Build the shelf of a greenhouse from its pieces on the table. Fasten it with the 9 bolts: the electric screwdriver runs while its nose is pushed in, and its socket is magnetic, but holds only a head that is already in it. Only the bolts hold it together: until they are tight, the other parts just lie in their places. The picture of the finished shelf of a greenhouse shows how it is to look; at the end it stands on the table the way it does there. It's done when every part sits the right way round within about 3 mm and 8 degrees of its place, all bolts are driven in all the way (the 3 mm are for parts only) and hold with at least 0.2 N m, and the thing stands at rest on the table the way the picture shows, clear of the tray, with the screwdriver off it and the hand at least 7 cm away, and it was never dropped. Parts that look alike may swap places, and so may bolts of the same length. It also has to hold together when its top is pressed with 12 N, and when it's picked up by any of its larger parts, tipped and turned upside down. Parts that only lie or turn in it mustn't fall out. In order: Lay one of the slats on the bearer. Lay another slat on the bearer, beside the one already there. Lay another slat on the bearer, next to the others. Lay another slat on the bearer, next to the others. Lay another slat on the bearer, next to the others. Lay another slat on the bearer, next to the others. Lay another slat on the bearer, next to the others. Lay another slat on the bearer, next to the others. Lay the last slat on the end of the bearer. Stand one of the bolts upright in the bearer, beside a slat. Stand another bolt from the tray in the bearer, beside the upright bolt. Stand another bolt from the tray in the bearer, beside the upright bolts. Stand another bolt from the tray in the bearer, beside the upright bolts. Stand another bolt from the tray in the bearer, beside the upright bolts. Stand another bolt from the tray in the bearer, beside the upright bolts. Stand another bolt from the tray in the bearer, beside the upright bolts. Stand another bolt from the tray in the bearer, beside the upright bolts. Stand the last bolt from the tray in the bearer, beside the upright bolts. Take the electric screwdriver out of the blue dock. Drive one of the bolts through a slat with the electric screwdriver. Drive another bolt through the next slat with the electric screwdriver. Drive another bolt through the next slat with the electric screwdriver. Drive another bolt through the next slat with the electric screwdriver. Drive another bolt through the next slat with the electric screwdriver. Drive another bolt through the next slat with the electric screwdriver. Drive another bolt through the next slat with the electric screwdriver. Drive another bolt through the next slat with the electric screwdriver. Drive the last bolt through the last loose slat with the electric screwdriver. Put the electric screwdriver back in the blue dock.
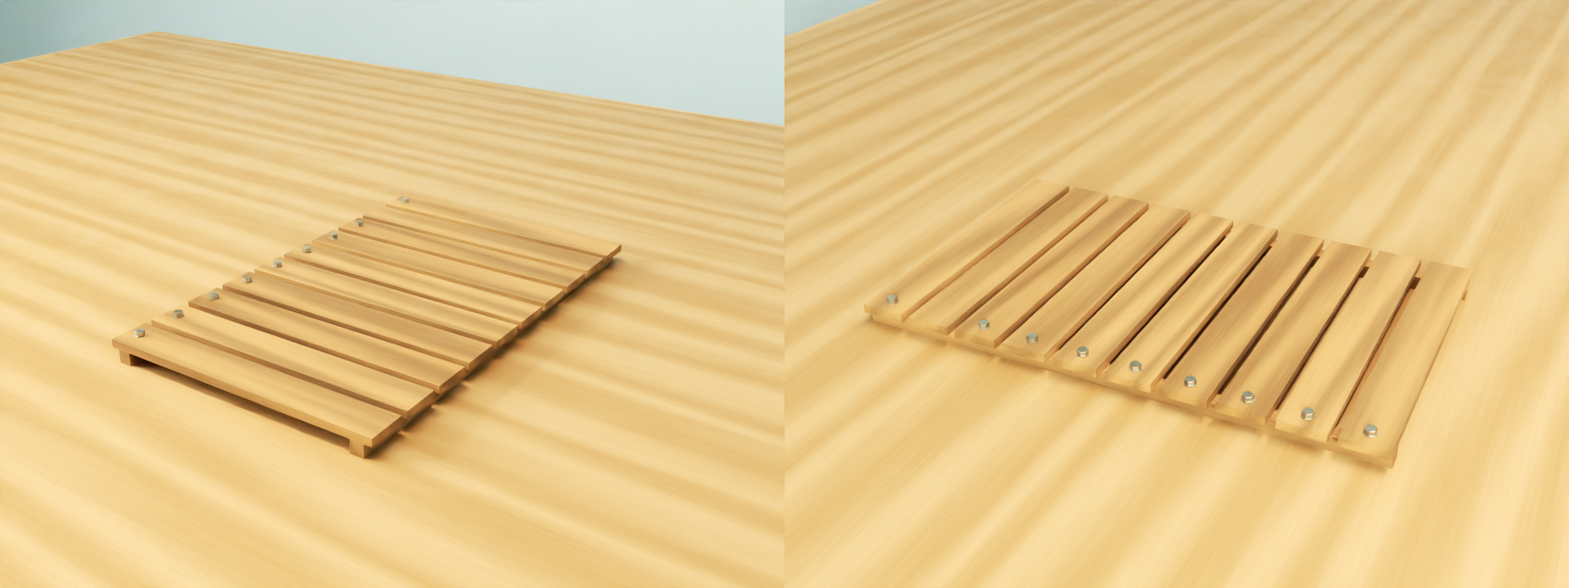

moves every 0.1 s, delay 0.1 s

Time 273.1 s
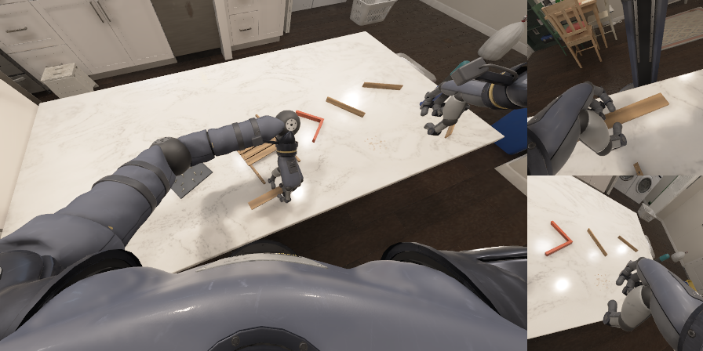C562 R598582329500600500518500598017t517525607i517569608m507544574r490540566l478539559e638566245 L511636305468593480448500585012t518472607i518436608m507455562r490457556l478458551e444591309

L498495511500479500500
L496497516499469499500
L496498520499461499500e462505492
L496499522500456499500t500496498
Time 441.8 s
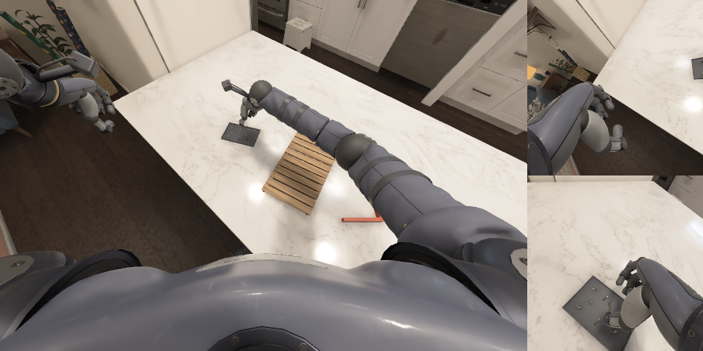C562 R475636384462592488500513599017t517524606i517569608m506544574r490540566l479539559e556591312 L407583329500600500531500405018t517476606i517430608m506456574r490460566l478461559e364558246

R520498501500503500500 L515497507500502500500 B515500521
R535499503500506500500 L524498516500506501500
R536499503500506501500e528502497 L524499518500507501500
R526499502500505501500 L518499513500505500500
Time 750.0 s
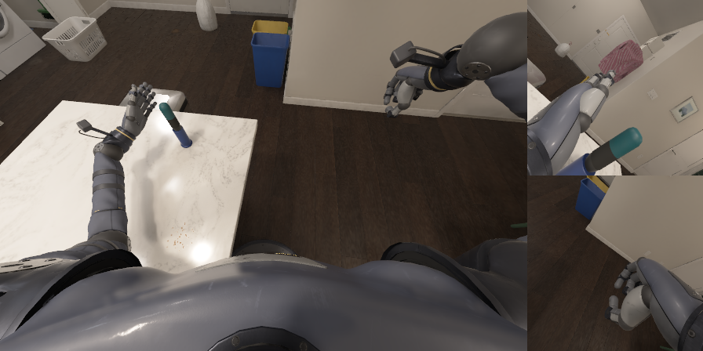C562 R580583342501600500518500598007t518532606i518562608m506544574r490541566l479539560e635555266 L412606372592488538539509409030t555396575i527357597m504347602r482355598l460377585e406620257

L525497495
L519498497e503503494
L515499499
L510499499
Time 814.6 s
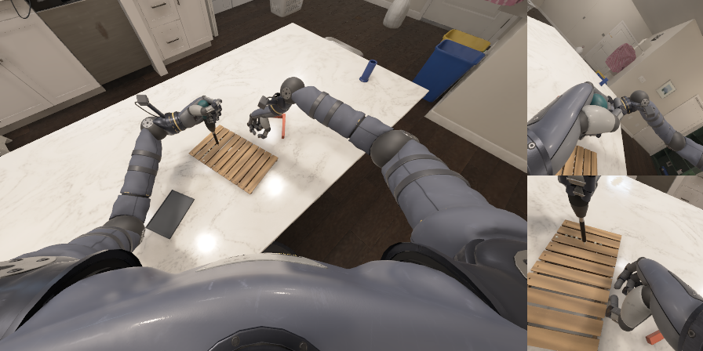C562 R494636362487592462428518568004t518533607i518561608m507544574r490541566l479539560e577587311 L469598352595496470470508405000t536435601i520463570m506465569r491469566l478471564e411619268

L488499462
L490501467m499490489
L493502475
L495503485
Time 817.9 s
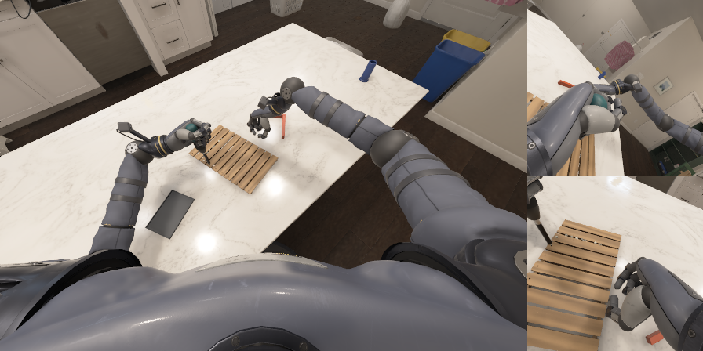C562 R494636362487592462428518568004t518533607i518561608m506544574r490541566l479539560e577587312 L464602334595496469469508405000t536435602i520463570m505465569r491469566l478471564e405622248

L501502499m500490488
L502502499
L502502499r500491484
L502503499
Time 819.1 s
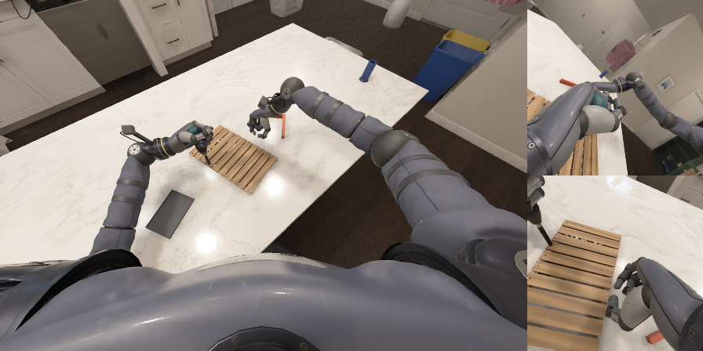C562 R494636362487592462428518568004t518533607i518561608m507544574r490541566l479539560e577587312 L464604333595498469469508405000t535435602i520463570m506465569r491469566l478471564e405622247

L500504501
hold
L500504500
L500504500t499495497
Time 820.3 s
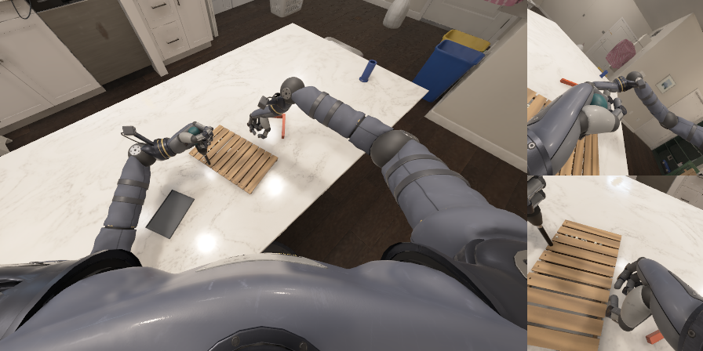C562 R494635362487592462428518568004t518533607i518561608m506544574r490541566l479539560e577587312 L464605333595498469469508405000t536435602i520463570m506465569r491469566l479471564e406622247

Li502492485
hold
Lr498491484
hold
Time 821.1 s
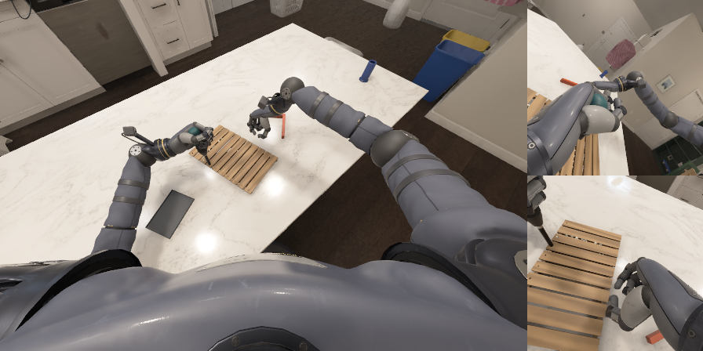C562 R494635362487592462428518568004t518533607i518561608m506544574r490541566l479539560e577587312 L464605334595498469469508405000t536435602i520463570m505465569r491469566l479471564e406622247

Li501492485
L500505500
hold
hold
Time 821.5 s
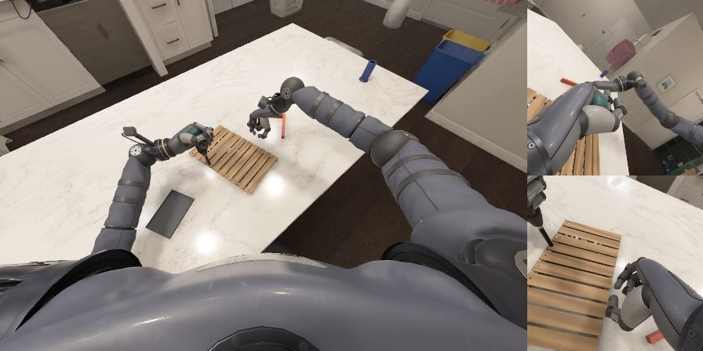C562 R494635362487592462428518568004t518533607i518561608m507544574r490541566l479539560e577587312 L464605333595499469469508405000t536435602i520463570m505465569r491469566l479471564e406622247

L500505501
Lt497495498
hold
hold
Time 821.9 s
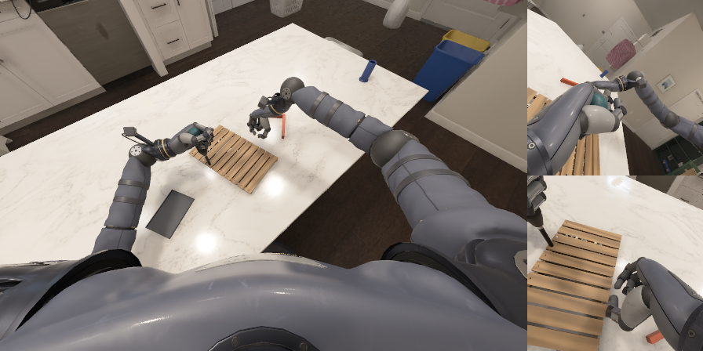C562 R494635362487592462428518568004t518533607i518561608m506544574r490541566l479539560e577587312 L464605334595499469469508405000t536435602i520463570m505465569r491469566l479471564e406622247

hold
L500505500
Lm500490488
hold
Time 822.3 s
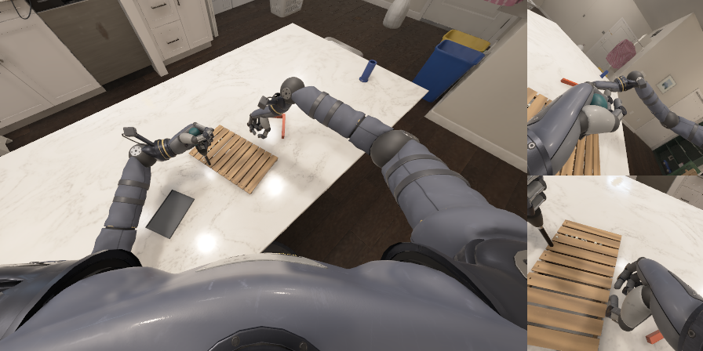C562 R494635362487592462428518568004t518533607i518561608m507544574r490541566l479539560e577587312 L464606334595499469469508405000t536435603i520463570m505465569r491469566l479471564e406622247

Lt498494496
Li501491485
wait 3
Lr500491484
hold
Le528515500
hold
Lm499490488
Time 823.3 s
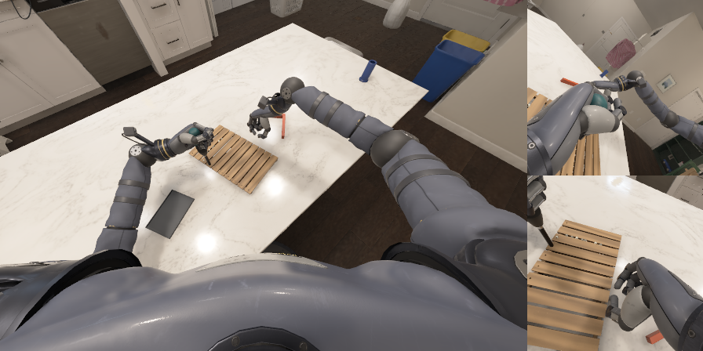C562 R494635362487592463428518568004t518533607i518561608m507544574r490541566l479539560e577587312 L464605333595499469469508405000t536435602i520463570m506465569r491469566l479471564e410624248

hold
Lr499491484
hold
L500506501
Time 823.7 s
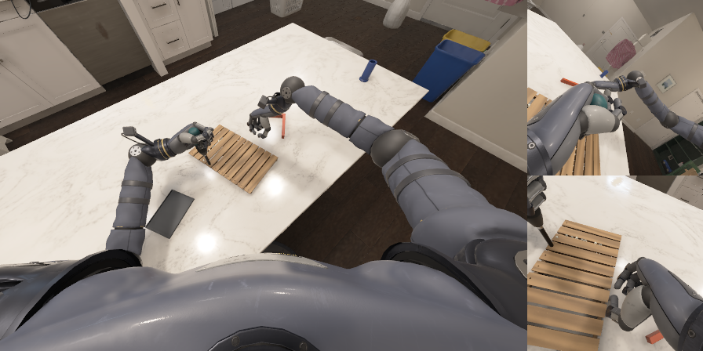C562 R494635363487592463428518568004t518533607i518561608m506544574r490541566l479539560e577587312 L464605333595499469469508405000t536435602i520463570m505465569r491469566l479471564e412625248

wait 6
Lt499494496
hold
Lr498491484
hold
hold
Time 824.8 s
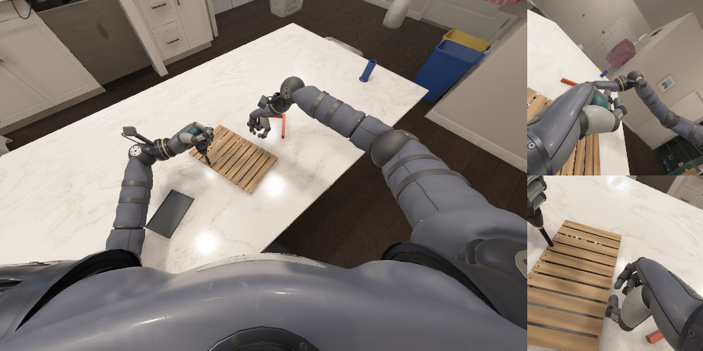C562 R494635363487592463428518568004t518533607i518561608m507544574r490541566l479539560e577587312 L464605334595499469469508405000t536435602i520463570m505465569r491469566l479471564e412625248

L500505505496500498500
L500503512492500498500
L499503519487500498500m500490487l499489482
L499503525484500499500r499490484
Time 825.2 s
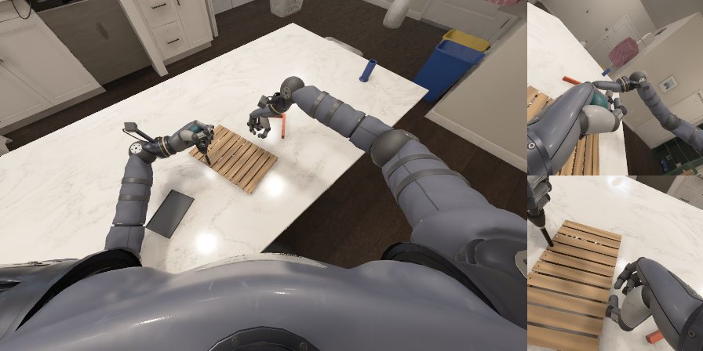C562 R494635362487592463428518568004t518533607i518561608m507544574r490541566l479539560e577587312 L464605336595497469469502405000t536435602i520463570m505465569r491469566l479471564e411625250

L501505528482500500500t498495496
L502507529481499500500
L501509527483499500500
L501509523485500500500
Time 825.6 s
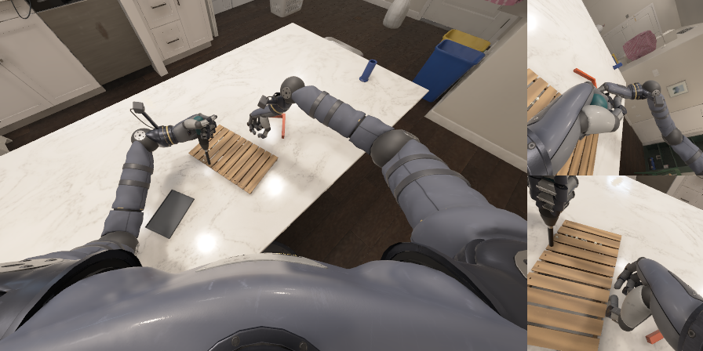C562 R494635362487592463428518568004t518533607i518561608m507544574r490541566l479539560e577587312 L465606349595489472470474408000t536434601i520463570m506465569r491469566l478471564e408620261

L500507516490500500500t498495498
L499504507
L498501501
L498499500r499490484l500488483
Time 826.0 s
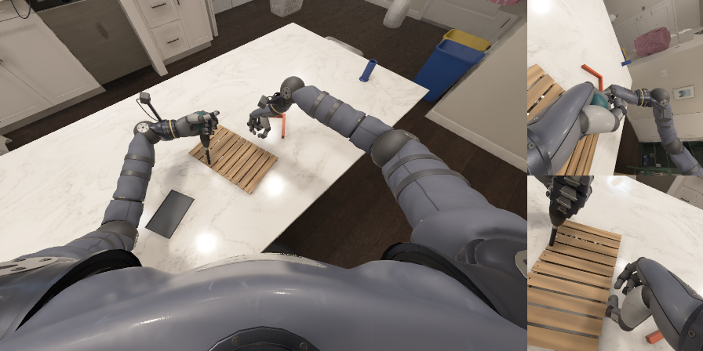C562 R494635362487592462428518568004t518533607i518561608m506544574r490541566l479539560e577587312 L465606353595487473470465411000t536435602i520463570m506465569r491469566l478471564e408619265

L499499500
L499498500
L499496500
L499494501t497495497
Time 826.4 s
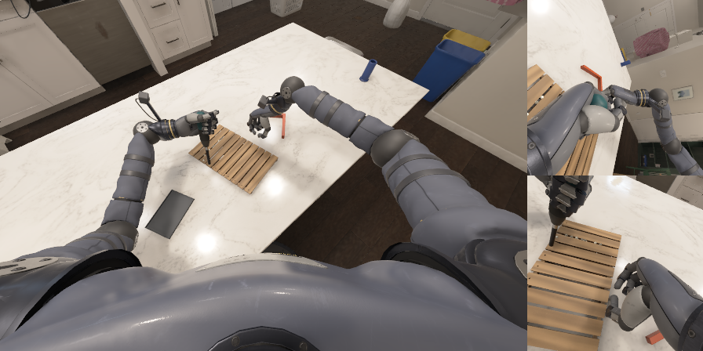C562 R494635362487592462428518568004t518533607i518561608m507544574r490541566l479539560e578587312 L465605353595487473470466411000t536435602i520463570m506465569r491469566l479471564e408619264

L500492505504500498500
L500490512507499496500
L500489521512499494500
L500488528516499493500
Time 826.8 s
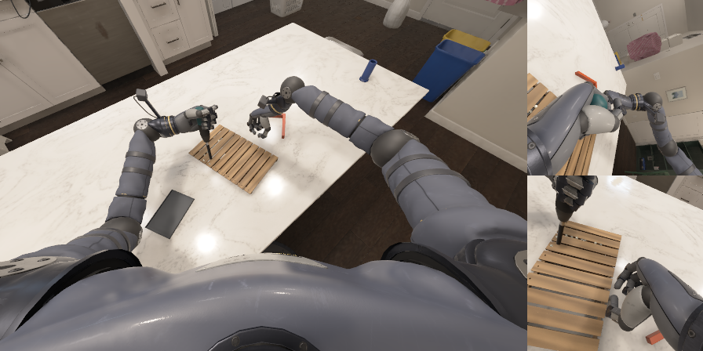C562 R494635362487592462428518568004t518533607i518561608m507544574r490541566l479539560e578587312 L464602358595484472469477408000t535435602i520463570m506465569r491469566l479471564e412618269

L500490530516498492500t498495497
L500493526514498493500l499489483
L500496519510499495500
L500499511507499497500
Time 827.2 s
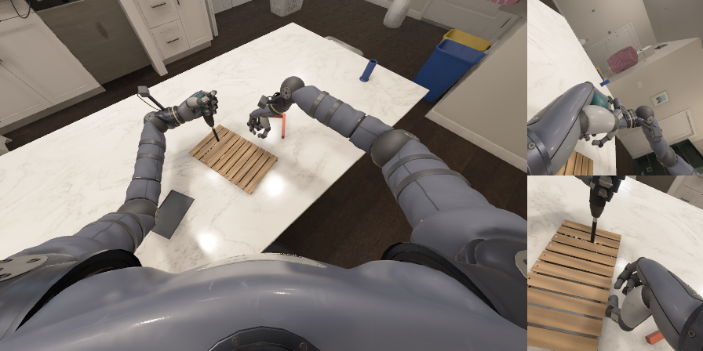C562 R494635362487592462428518568004t518533607i518561608m507544574r490541566l479539560e577587311 L464599369593480470469500405000t535435602i520463570m505465569r491469566l478471564e420615281

L500501505r500490485
L500502502
hold
hold
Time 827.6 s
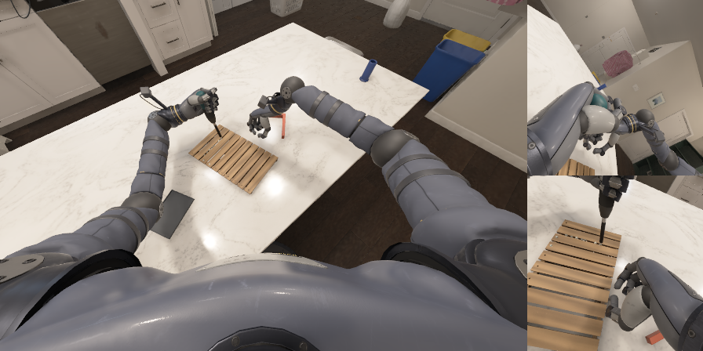C562 R494635362487592462428518568004t518533607i518561608m507544574r490541566l479539560e578587312 L464599370593479470470503405000t535435602i520463570m505465569r491469566l478471564e422615283

hold
hold
hold
Lr499491484
Lt499495497
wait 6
Lt498495497
hold
hold
hold
L501500500
L502501499
L502501499
L501501499r499491484
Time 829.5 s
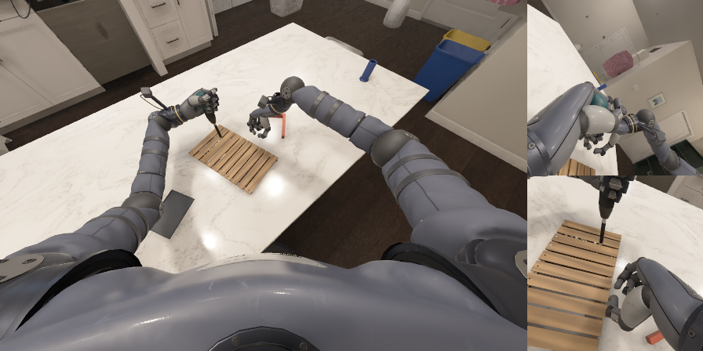C562 R494635362487592462428518568004t518533607i518561608m506544574r490541566l479539560e578587312 L464600370593479470470503405000t536435602i520463570m505465569r491469566l478471564e422615282

hold
hold
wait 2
L500500499
L500502499
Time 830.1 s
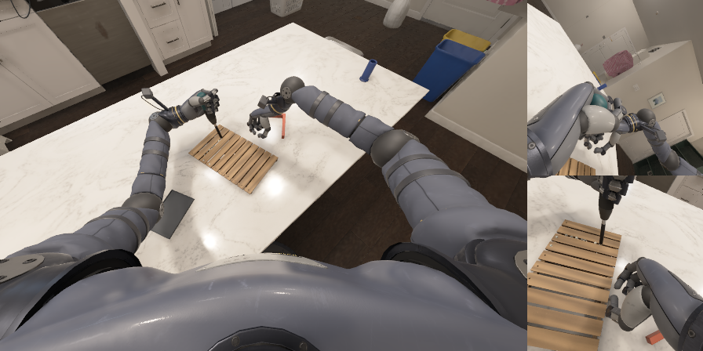C562 R494635362487592462428518568004t518533607i518561608m507544574r490541566l479539560e578587312 L464600370593479470470503405000t536435602i520463570m505465569r491469566l478471564e422615282

L501503499l500488483
L502504498
L503504498
L503506498
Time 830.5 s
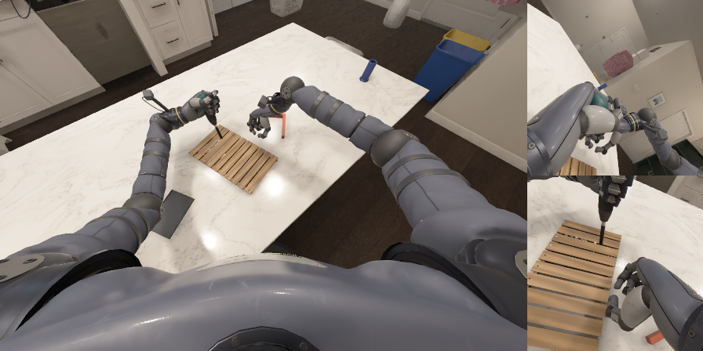C562 R494635362487592462428518568004t518533607i518561608m506544574r490541566l479539560e578587312 L465601370593480470470503405000t536435602i520463570m505465569r491469566l479471564e422615282

L503507499
L503508499
L500507501498500498500
L498506502497500496500r499490486
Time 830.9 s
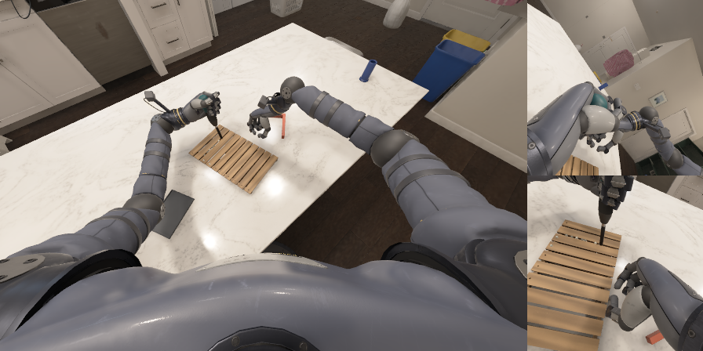C562 R494635362487592462428518568004t518533607i518561608m507544574r490541566l479539560e577587312 L465603370593480470470503405000t536435602i520463570m506465569r491470565l479471564e422615282

L501505500499500498500
L506505496501500502500m499490488
L511504493503500505500l499489483
L513504491505500507500
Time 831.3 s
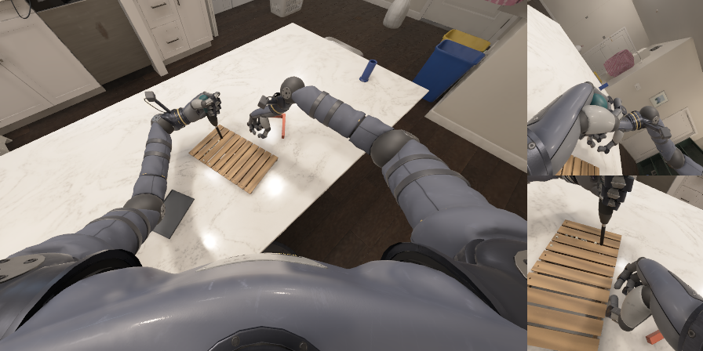C562 R494635362487592462428518568004t518533607i518561608m507544574r490541566l479539560e577587312 L466603369594483470471504405000t536435602i520463570m505465569r491470565l479471564e422616282

L512503491505501508500t497495497
L510501492504501507500
L506497495503500504500
L502491498m500490487r498490487
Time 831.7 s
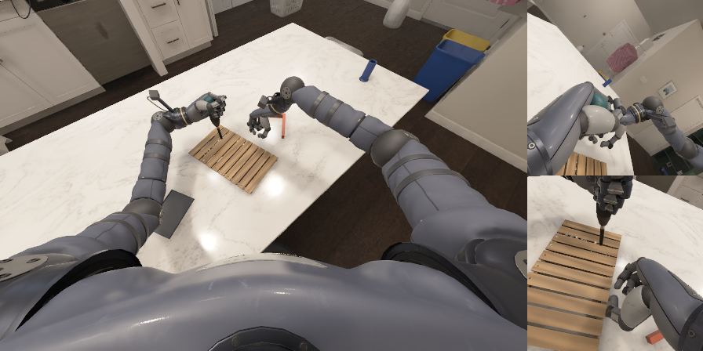C562 R494635362487592462428518568004t518533607i518561608m506544574r490541566l479539560e577587312 L471604366595496469469507405000t535435602i520463570m505465569r491470565l479471564e421617279

L499489500
L499492500
L500494496t498495497i502491485
L500494490r499489487
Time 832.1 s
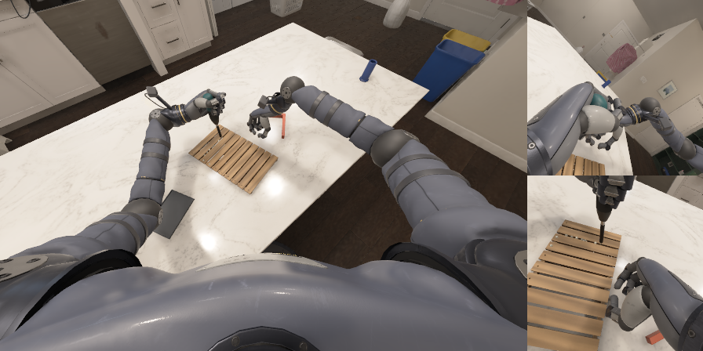C562 R494635362487592462428518568004t518533607i518561608m507544574r490541566l479539560e577587312 L471600365595496469469508405000t535435602i520463570m505465569r490470565l478471564e421617278

L500494479e491507481
L499493469
L498495461
L498496457
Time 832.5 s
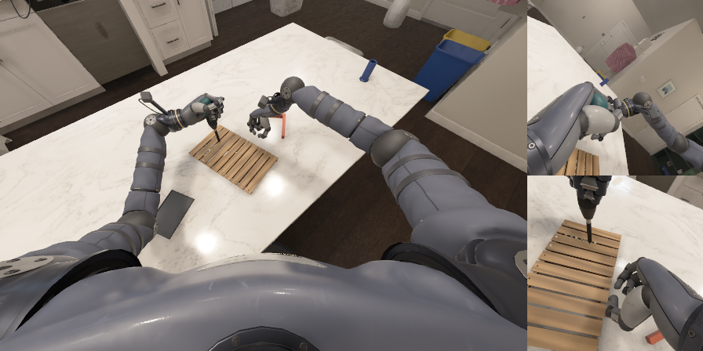C562 R494635362487592462428518568004t518533607i518561608m506544574r490541566l479539560e578587312 L471598356595496469470508405000t535435602i520463570m505465569r491469566l479471563e418620271

L498498456
L498499457
L498500461t499494497r500490486
L498501466
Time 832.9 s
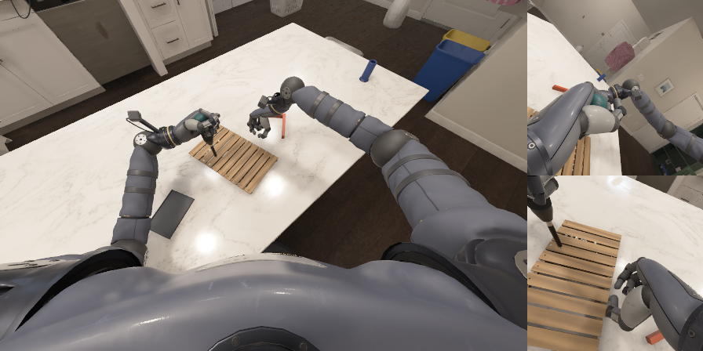C562 R494635362487592462428518568004t518533607i518561608m506544574r490541566l479539560e577587312 L470598335595496470470508405000t536435602i520463570m505465569r491469566l479471563e413625251

L499501477
L500502488t498494496r499491485
L500502496
L500502499
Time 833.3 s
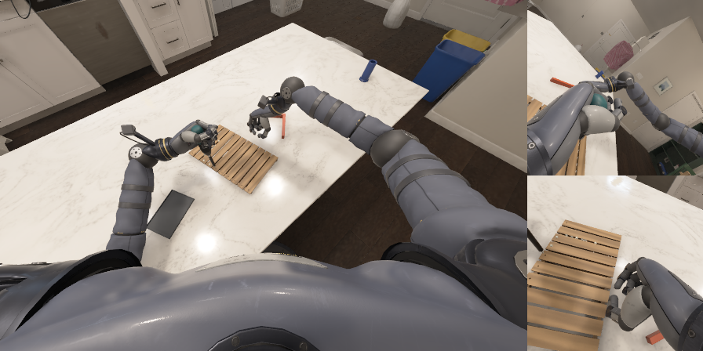C562 R494635362487592462428518568004t518533607i518561608m506544574r490541566l479539560e577587312 L470598329595496469470508405000t536435602i520463570m505465569r491469566l479471563e413626244

hold
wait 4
Lm500491487r499491484
hold
hold
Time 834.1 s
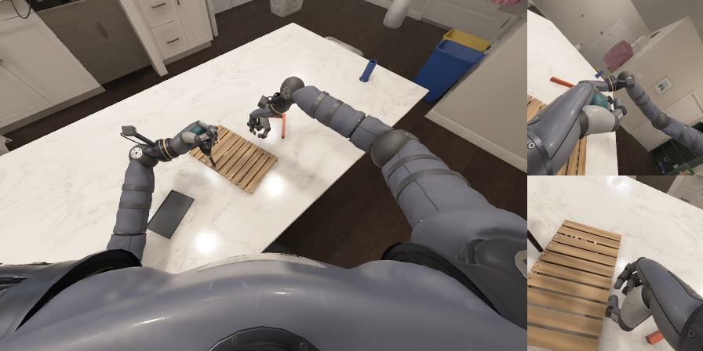C562 R494635362487592462428518568004t518533607i518561608m507544574r490541566l479539560e577587312 L470599329595496469469508405000t536435602i520463570m506465569r491469566l479471563e413626244

hold
hold
hold
Li501491486
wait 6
L501502500
L501504500
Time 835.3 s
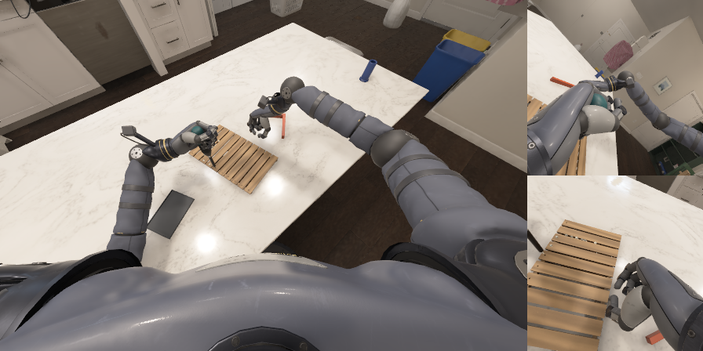C562 R494635362487592462428518568004t518533607i518561608m507544574r490541566l479539560e577587312 L470599329595496469469508405000t536435602i520463570m506465569r491470565l478471563e413626244

L500504499
L500503499r499490486
L500502500
L500502500
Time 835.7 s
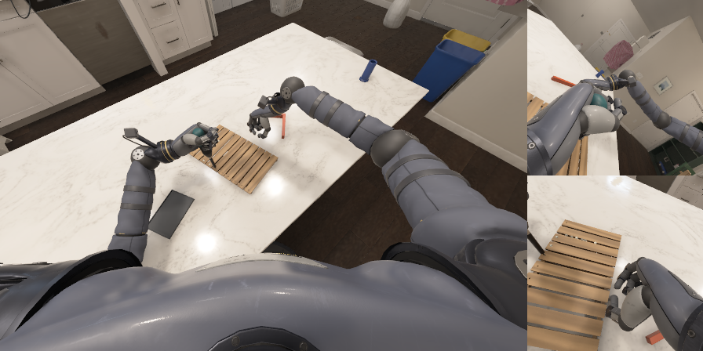C562 R494635362487592462428518568004t518533607i518561608m506544574r490541566l479539560e578587312 L470601329595496469469508405000t536435602i520463570m506465569r491470565l478471563e414626244

L501502499
L501502499
L502502499
L502502499r499490487
